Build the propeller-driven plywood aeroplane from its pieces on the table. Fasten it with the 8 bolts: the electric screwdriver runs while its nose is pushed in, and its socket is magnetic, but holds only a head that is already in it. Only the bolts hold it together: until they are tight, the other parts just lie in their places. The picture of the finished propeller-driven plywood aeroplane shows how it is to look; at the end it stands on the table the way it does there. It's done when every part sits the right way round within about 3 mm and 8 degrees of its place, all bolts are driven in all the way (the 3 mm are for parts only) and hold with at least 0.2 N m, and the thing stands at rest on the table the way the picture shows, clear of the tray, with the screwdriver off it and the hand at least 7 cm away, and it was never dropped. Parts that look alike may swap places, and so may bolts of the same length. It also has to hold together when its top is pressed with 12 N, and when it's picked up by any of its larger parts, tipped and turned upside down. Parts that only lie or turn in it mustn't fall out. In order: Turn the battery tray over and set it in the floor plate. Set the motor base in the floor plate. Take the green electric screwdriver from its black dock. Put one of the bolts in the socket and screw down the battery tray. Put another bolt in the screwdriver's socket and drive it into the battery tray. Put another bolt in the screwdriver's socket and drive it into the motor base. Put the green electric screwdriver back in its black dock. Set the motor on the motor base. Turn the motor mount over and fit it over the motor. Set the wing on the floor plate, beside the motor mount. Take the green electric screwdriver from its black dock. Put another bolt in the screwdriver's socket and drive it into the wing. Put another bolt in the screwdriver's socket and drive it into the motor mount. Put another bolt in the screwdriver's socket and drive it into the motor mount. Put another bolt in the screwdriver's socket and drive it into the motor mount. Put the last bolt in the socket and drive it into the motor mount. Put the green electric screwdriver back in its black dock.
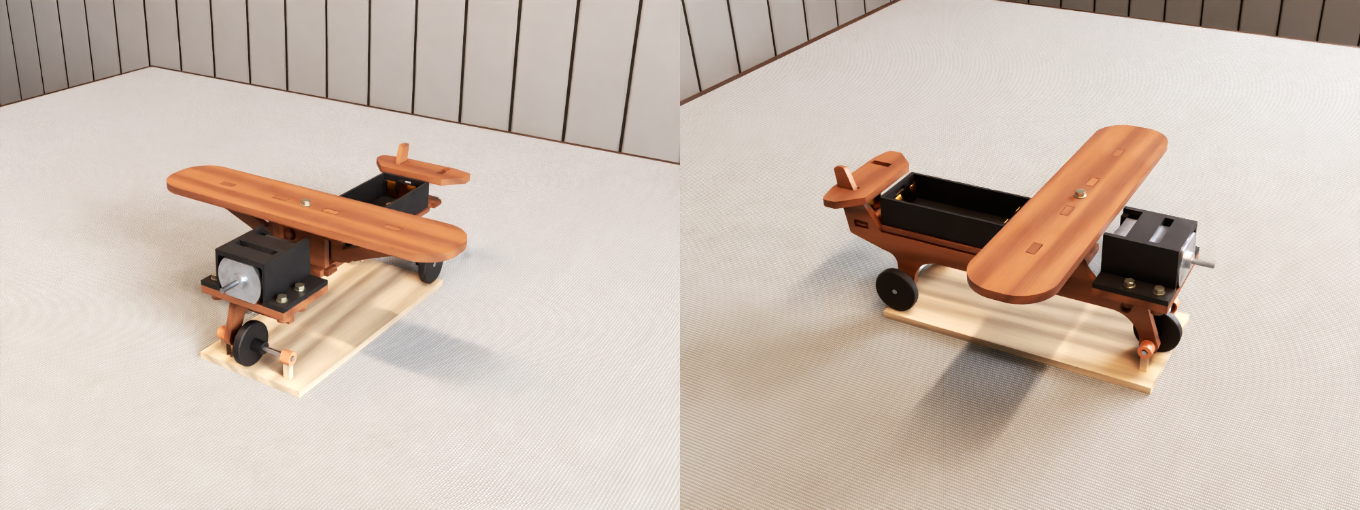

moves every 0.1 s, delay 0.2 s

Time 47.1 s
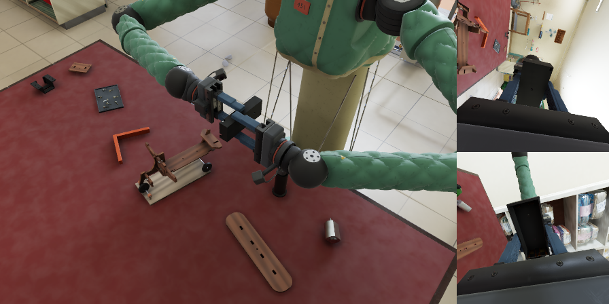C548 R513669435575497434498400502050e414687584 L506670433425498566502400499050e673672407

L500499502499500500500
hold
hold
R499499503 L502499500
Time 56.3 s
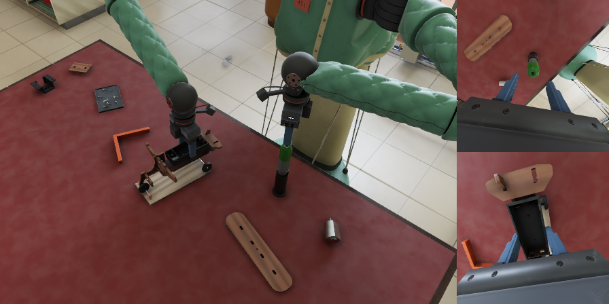C548 R470739471501600497559497419050e412627570 L546698447500600502528498596057e661642401

R499503501
R500502501500500501500
R500502501
R500502501
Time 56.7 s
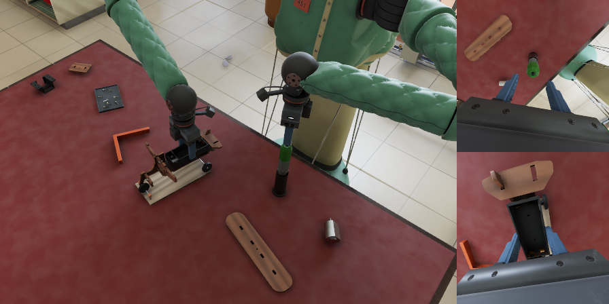C548 R470741471501600497559497419050e412629569 L546698447500600502528498596057e661642401

R499502502
R499501502
hold
hold
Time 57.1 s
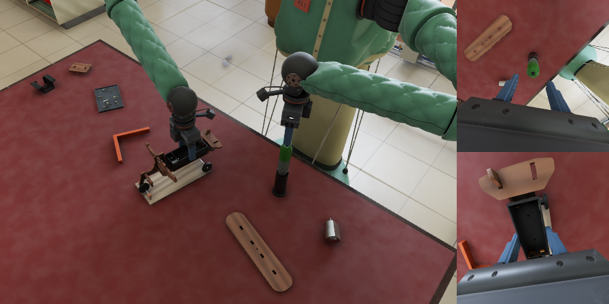C548 R470742471501600498559498419050e413629569 L546698447500600502528498596057e661642401

R501499502
R500500502
hold
R500500501
